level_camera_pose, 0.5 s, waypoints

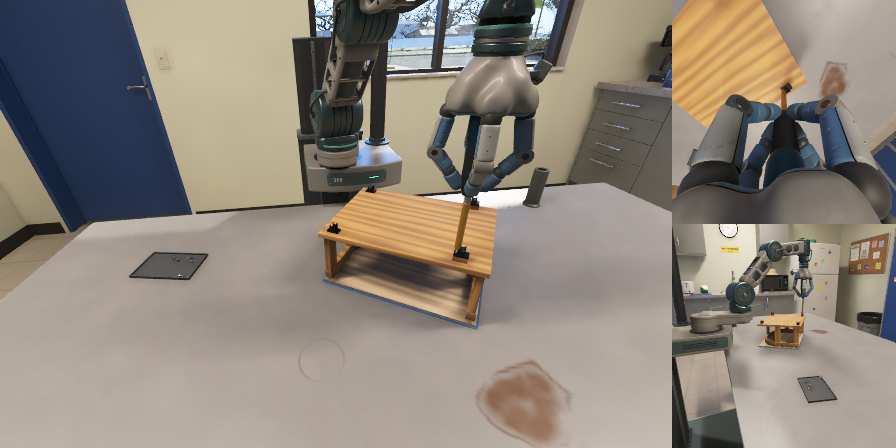R 189 175 409, 0 100 0, -27 0 -96, 17, tips 0 -18 155, 18 0 155, 0 18 155, -18 0 155. Base. Camera 448, -2 51 86, 100 4 0
R547544352500600500473500404017t500500500i500500500m500500500r500500500 B500500500

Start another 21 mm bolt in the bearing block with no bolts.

R546544352500600500473500404002t501519489i466500475m504470479r533500475
